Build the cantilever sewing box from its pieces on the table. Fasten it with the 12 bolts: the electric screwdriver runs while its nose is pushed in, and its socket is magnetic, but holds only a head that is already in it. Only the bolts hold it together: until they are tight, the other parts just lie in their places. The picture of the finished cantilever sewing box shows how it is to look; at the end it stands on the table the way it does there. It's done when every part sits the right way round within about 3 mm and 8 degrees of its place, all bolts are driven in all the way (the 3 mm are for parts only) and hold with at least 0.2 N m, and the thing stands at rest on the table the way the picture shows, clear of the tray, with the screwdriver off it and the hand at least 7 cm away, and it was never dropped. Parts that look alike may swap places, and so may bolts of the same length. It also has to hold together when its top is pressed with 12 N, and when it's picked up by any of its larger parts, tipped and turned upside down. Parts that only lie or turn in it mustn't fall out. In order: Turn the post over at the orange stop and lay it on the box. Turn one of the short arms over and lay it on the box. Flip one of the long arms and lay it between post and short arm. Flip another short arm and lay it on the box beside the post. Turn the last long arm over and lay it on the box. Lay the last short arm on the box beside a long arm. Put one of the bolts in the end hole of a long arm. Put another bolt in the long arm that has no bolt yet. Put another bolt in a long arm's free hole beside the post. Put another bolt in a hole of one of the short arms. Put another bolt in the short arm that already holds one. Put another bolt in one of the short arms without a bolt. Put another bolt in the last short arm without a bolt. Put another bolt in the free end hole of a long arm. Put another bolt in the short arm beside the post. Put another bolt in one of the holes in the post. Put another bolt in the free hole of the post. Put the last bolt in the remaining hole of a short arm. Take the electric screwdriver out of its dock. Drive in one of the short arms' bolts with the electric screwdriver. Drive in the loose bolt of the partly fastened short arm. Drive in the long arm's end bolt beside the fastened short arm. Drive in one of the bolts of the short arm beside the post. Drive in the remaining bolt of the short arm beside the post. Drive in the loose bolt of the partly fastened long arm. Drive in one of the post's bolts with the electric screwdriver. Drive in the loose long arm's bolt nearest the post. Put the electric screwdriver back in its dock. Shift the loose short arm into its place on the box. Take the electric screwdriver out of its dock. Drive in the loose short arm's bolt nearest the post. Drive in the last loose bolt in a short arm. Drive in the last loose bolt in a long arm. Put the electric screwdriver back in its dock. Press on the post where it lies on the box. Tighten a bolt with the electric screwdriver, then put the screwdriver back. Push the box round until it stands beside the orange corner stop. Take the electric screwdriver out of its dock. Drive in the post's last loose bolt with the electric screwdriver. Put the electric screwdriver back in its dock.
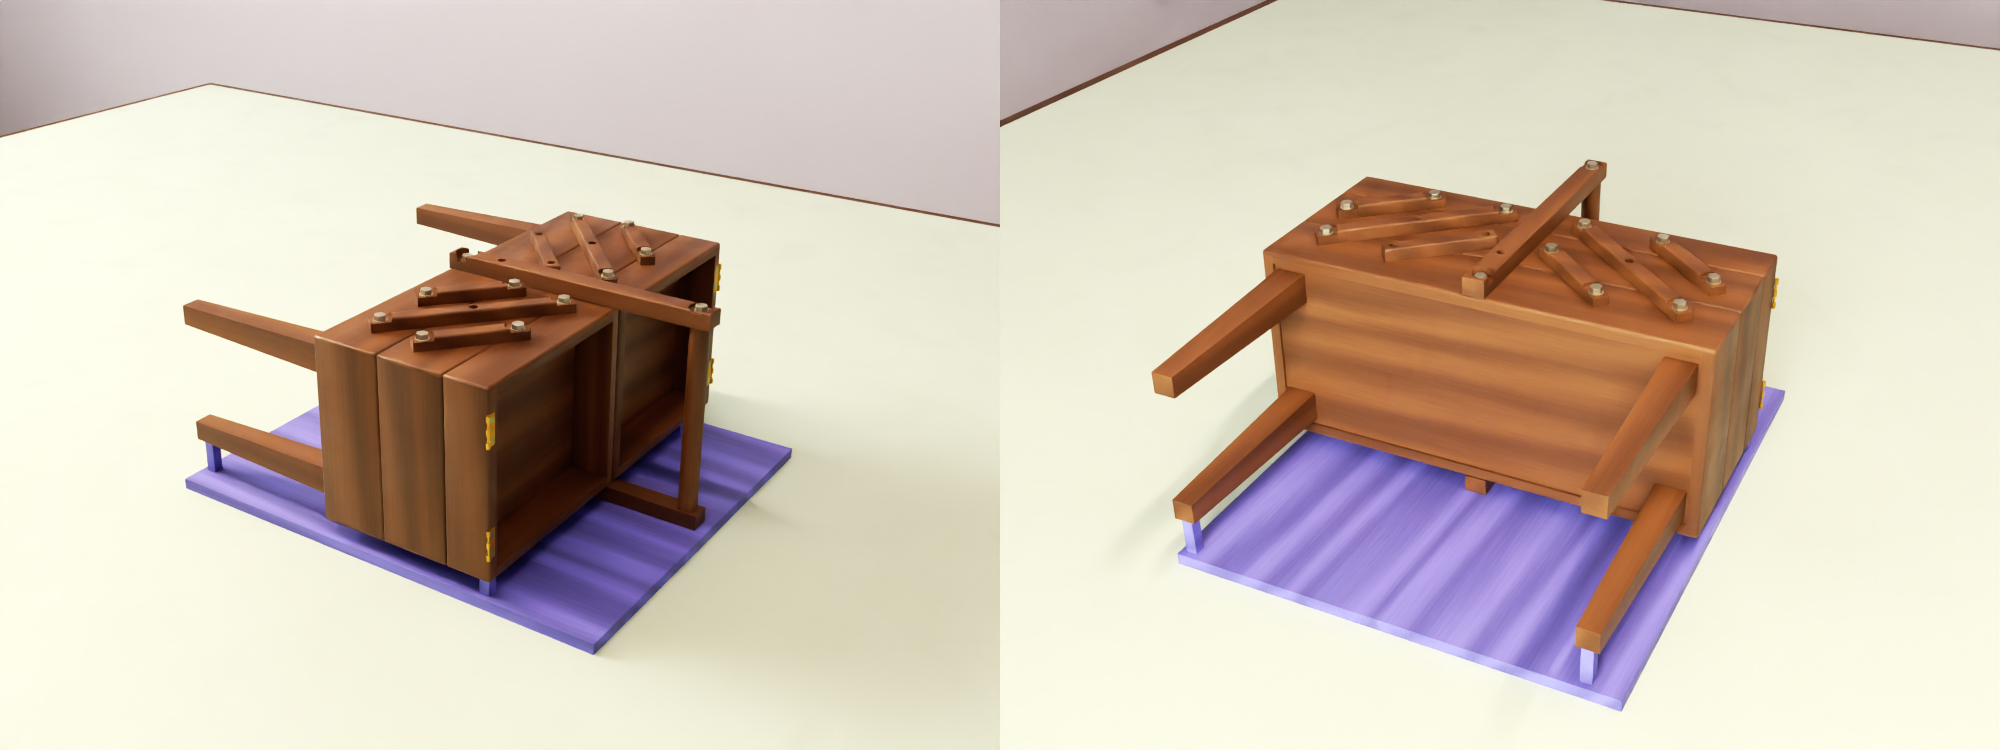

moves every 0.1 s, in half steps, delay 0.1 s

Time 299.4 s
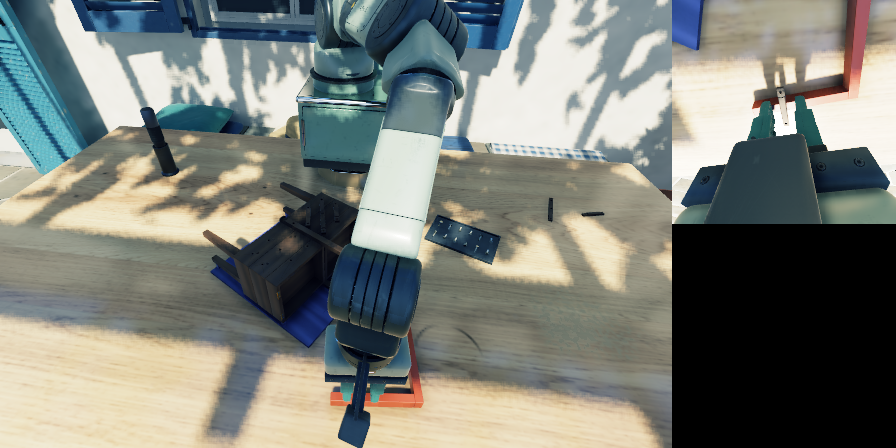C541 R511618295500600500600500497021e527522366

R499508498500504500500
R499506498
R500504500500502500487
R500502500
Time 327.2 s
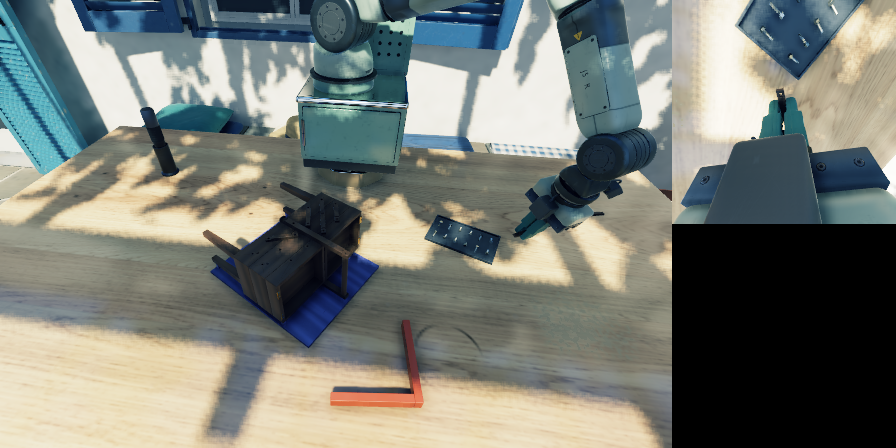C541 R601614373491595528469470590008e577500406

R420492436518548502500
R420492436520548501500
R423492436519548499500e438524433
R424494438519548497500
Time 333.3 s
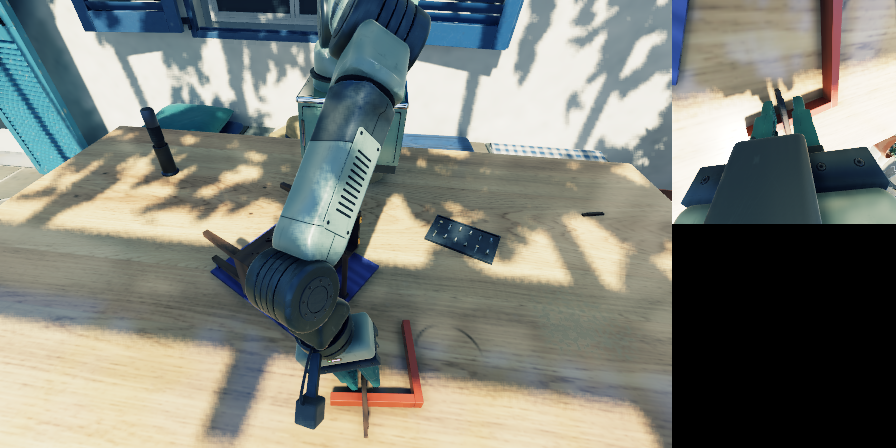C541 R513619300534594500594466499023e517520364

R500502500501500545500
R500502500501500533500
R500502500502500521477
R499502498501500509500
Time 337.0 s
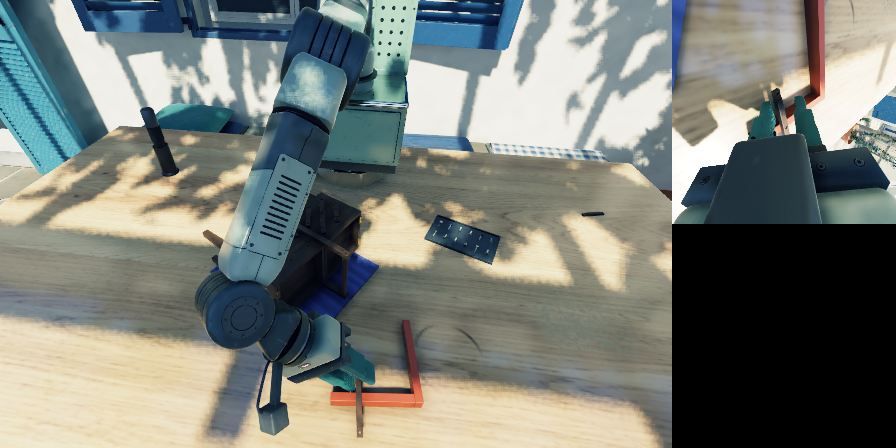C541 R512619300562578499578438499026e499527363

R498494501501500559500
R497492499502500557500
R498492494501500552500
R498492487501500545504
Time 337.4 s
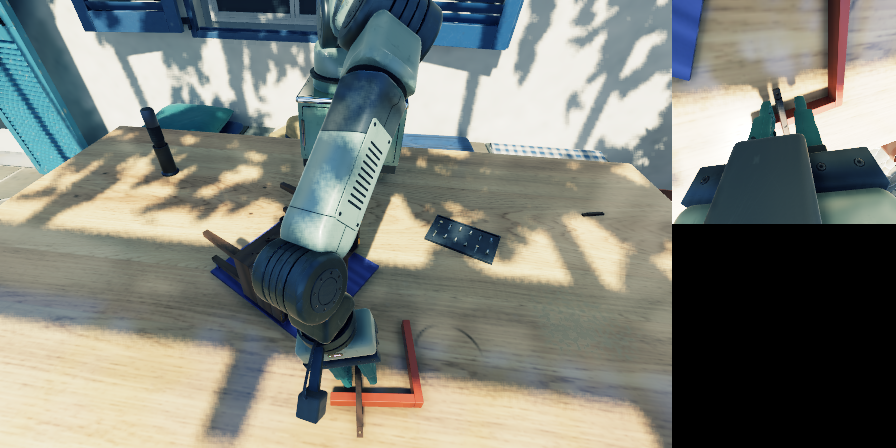C541 R512618300528596500596472499026e520518365

R500494476501500533500
R500496471500500522506
R499498477499500513500
R500500486500500507500
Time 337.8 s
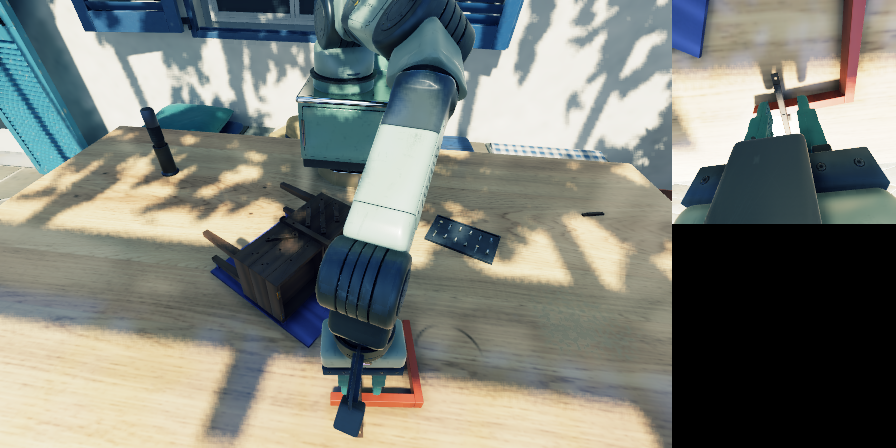C541 R511616296503600500600497499032e529522367

hold
hold
hold
hold
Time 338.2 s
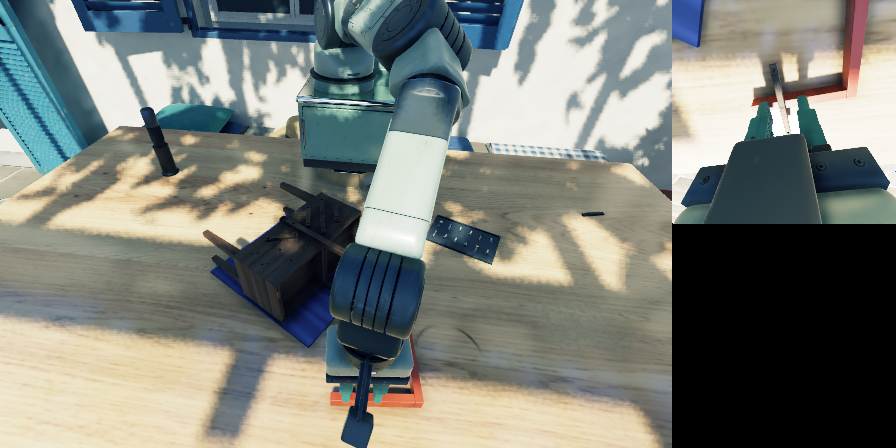C541 R511616294500600500600500499032e529524366

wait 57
R499500498500500500497
R499502498
R497506499500500500490
R497510499
R497510499500500500497
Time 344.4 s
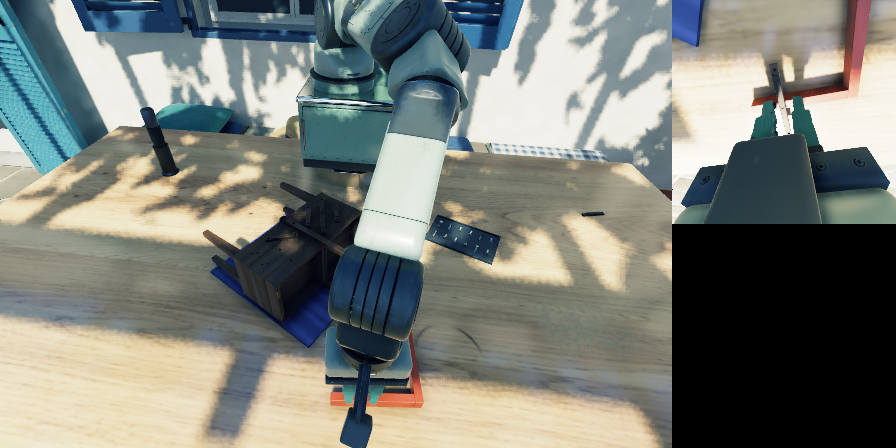C541 R511617294500600500600500499022e529525366

R497510499
R498508501
hold
R500502500500500500487
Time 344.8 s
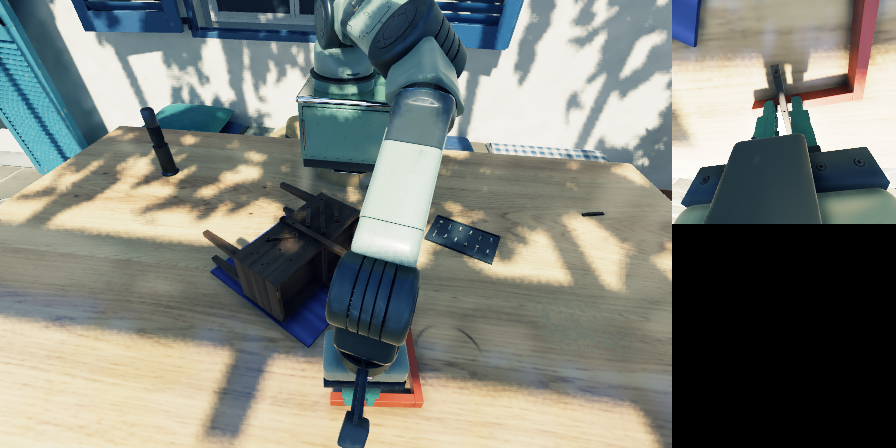C541 R511619294500600500600500499019e528526366

hold
hold
hold
R498496501500498500497
R498484504500494500504
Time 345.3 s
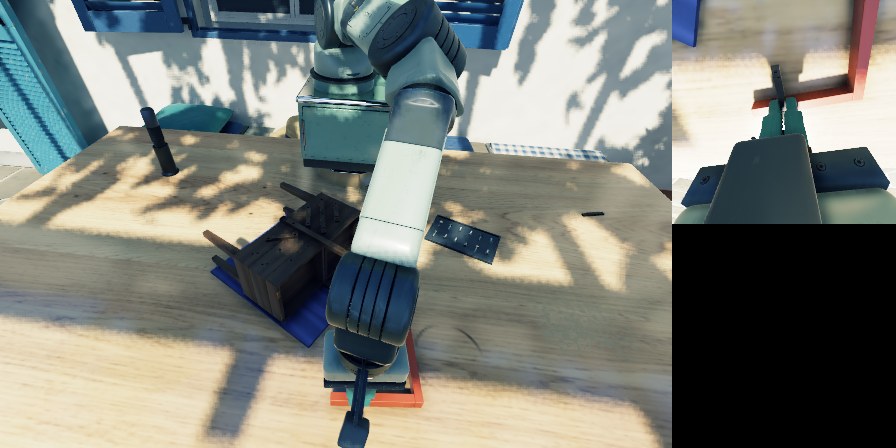C541 R511619294500600500600500499007e528526366

R496468505500482500500
R494450509500468500500
R490446514500454500500
R488450518500444500500
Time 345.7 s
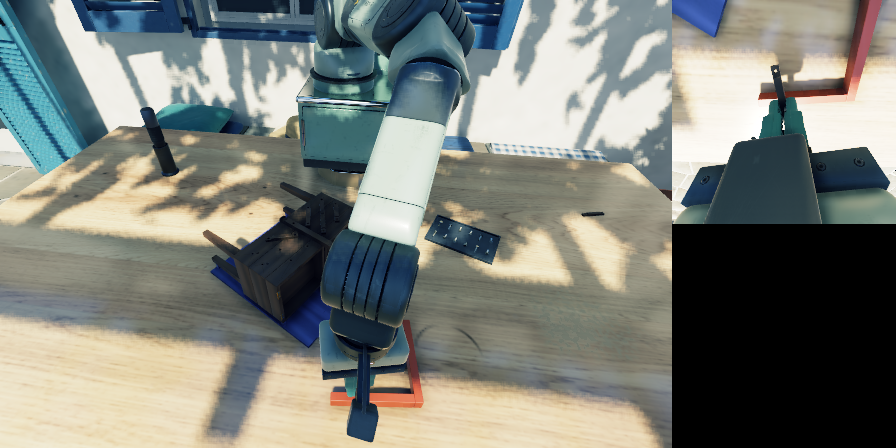C541 R509612296500600500599500515007e529520367

R486458522500438500500
R486466522500438500500
R486472522502438499500e500462510
R486476522503440501500
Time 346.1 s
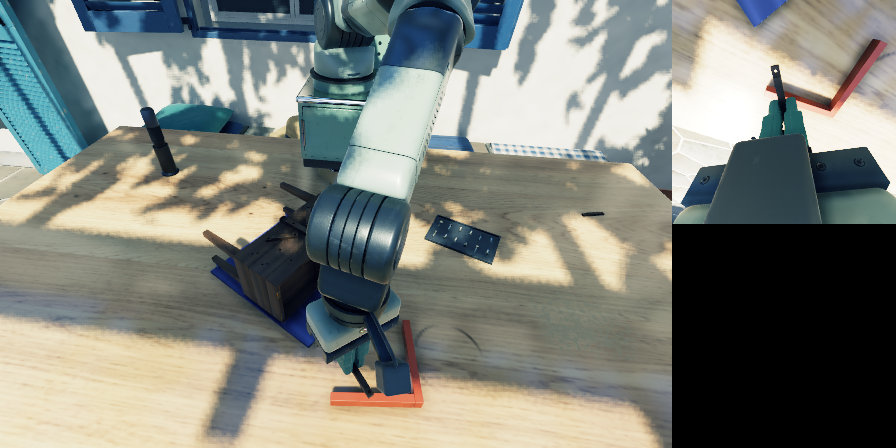C541 R507604300500600499583500555007e529508369

R488478522501438502500
R487480521500438500500
R486482522500438500500
R486482522500440500500
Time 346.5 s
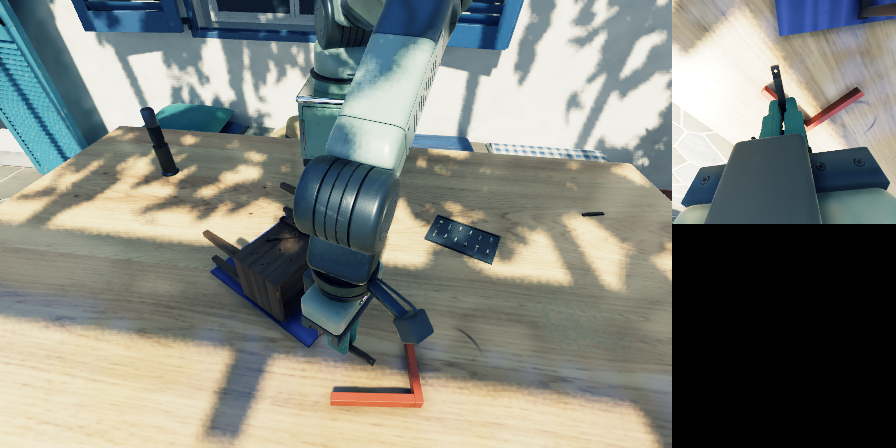C541 R504599304500600500552500586007e528501371

R487482521500438500500
R487484521502438499500
R487486521502438499500
R486486522500438500500
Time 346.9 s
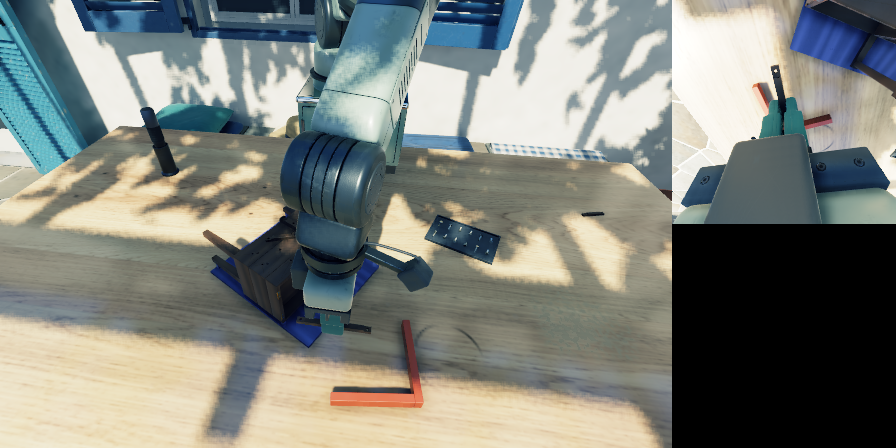C541 R501596309500600500510500599007e524493373

R486486522500436500500
R486488522500438500500
R486488522500438500500
R487488521500438500500
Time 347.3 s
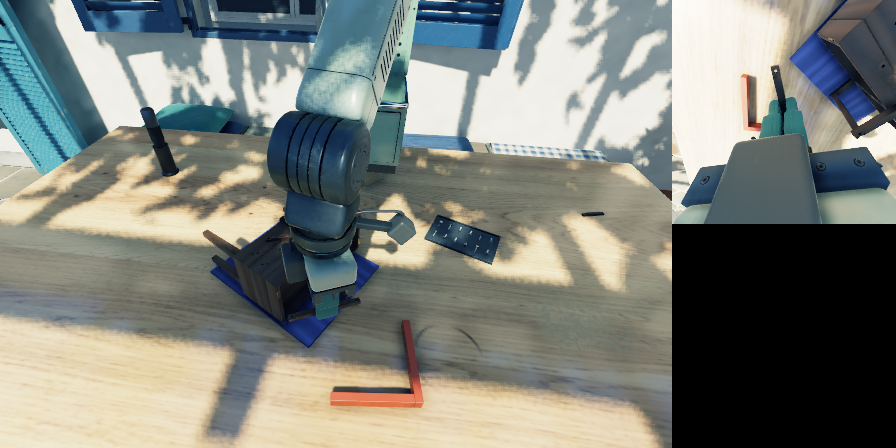C541 R498593313500600500465500594007e520487375

R487490521500438500500
R486490522500438500500
R487490521500440500500
R487492521503438501500
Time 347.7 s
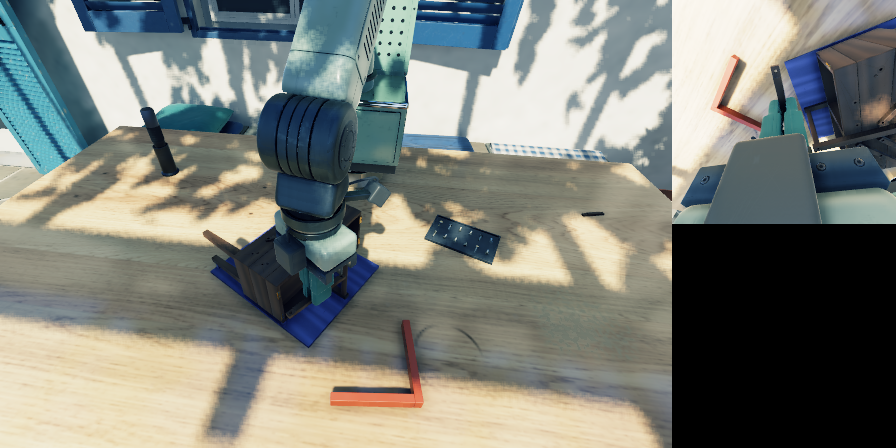C541 R495591317500600499428501570007e514481377

R487492521500438500500
R486492522500438500500
R486492522500438500500
R486494522501438502500
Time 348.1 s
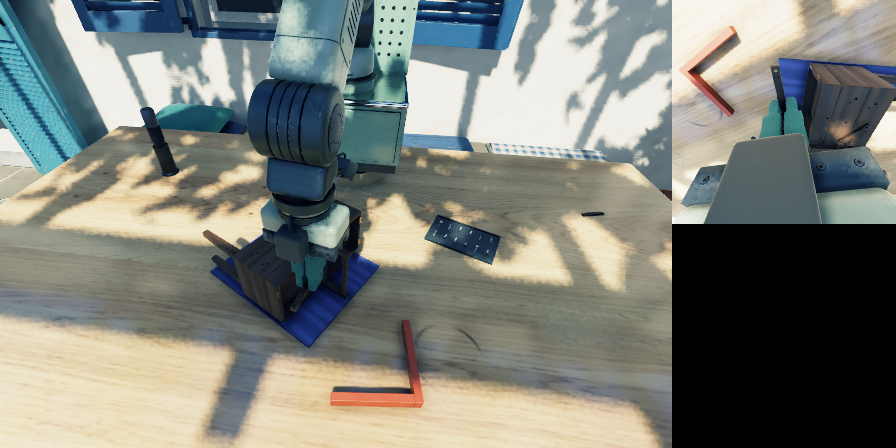C541 R492589322500600500405500532007e508476380

R486494522500438500500
R486494522500438500500
R487494521502440499500
R487494521502438499500
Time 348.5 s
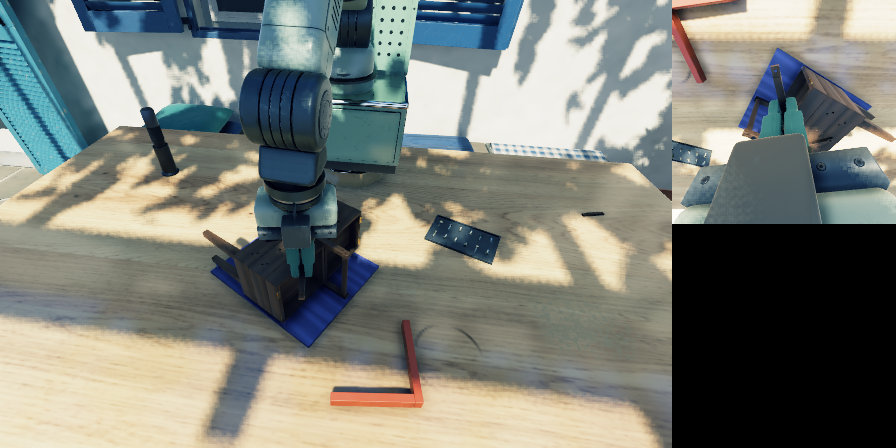C541 R490588326500600500401500488007e502473383

R488496522500438500500
R487498521500438500500
R486498522500438500500
R484498523500438500500
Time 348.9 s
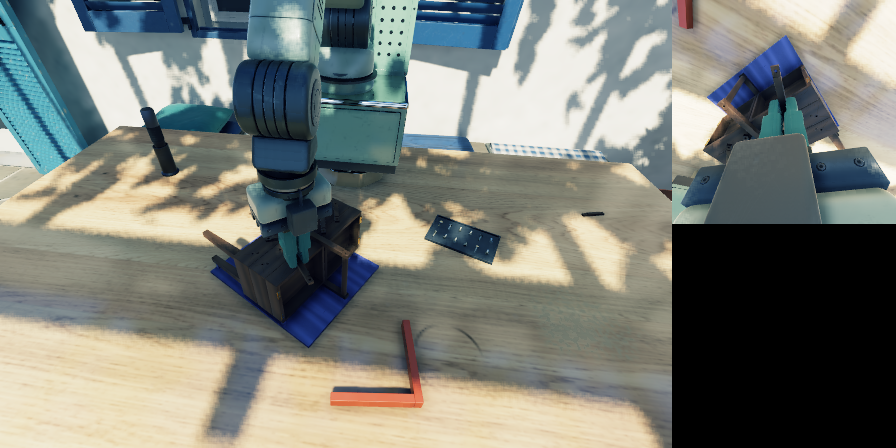C541 R487587330500600500416500446007e496470386

R486498522500438500500
R486500522500438500500e477490513
R486500522500438500500
R487502521500438500500
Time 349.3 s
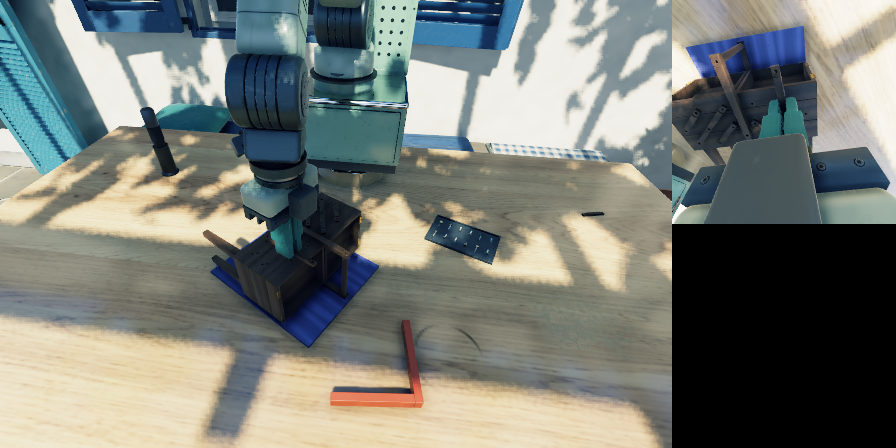C541 R484587335500600500447500415007e490468389

R485504520500438500500
R486506522500438500500
R487508521500440500500
R487512521500442500500
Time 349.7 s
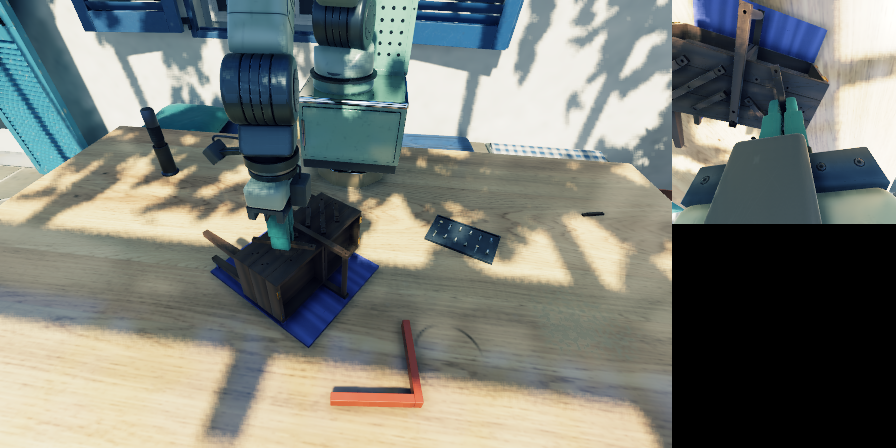C541 R481588339500600500489500401007e484467391

R490516517500454500500
R492516510500468500500
R496512505500482500500
R499506503500492500500
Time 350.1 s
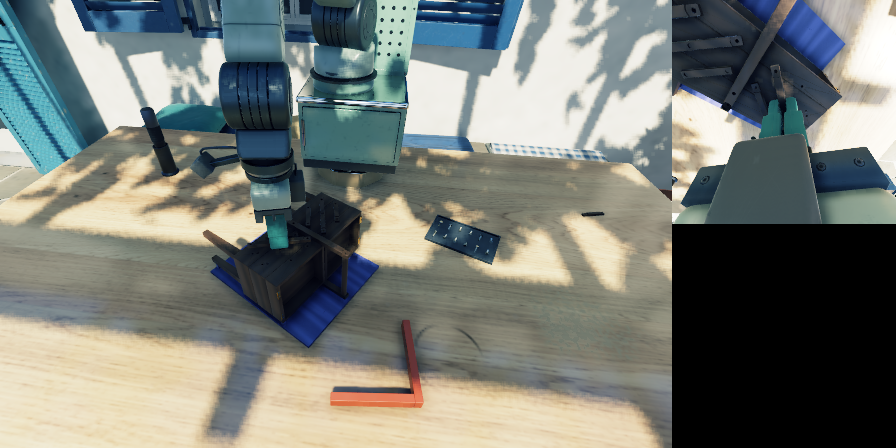C541 R479591342500600500519500402007e479468392

hold
R500500500
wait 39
R500504500
R500508500
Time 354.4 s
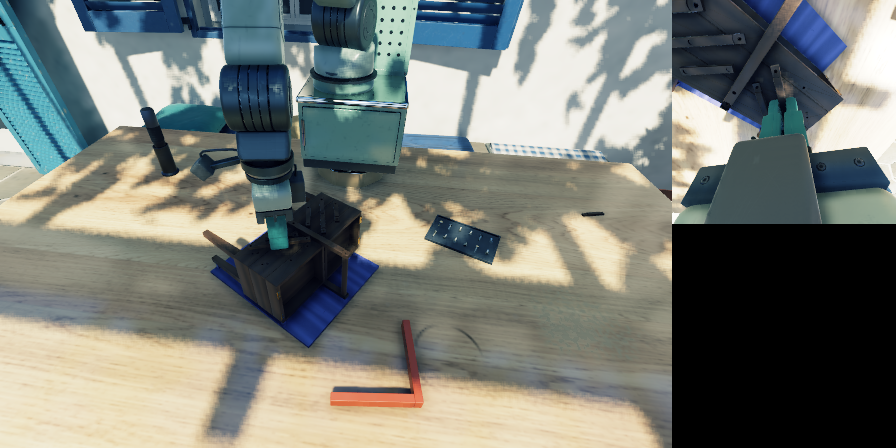C541 R479592342500600500521500402007e479468392

R500512500
R500512500
R500510500
R500506500
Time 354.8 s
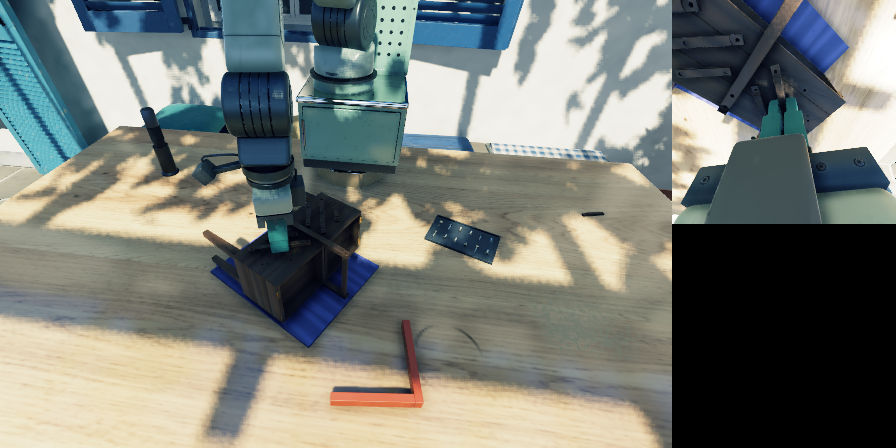C541 R479594342500600500521500402007e479469391

R500504500
R500504500
R500504500
R500504500
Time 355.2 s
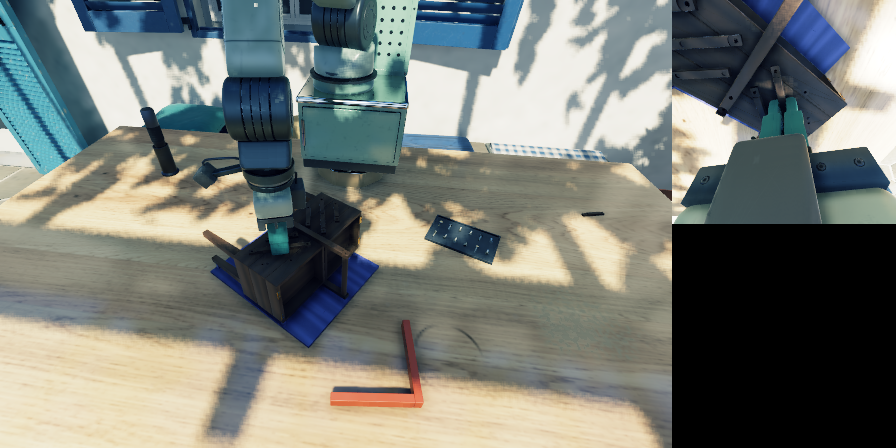C541 R479595342500600500521500402007e479470390

hold
hold
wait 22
R500502500500500500515
R500502500500500500508
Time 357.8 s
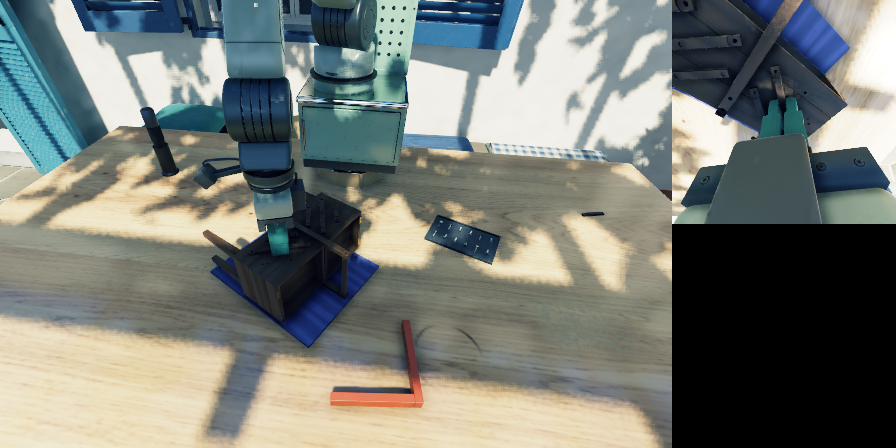C541 R479595342500600500521500402007e479470390

hold
hold
hold
hold
R500496500
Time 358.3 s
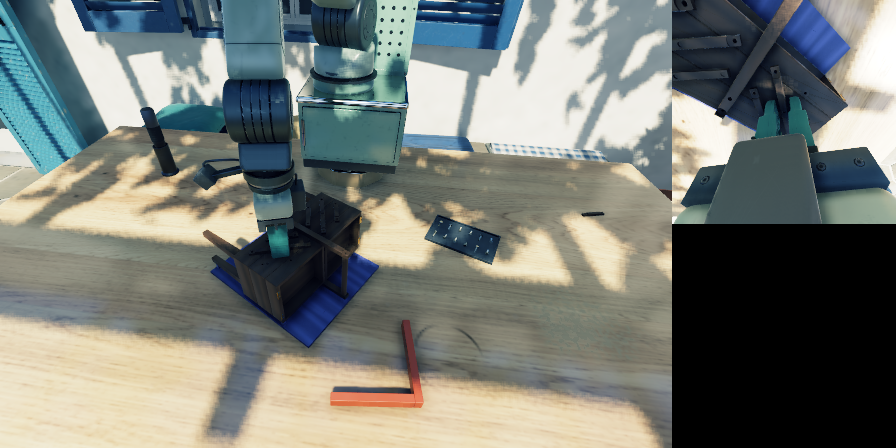C541 R479595342500600500521500402015e479470390

R500492500
R500488500
R504484502
R511480502500500500504
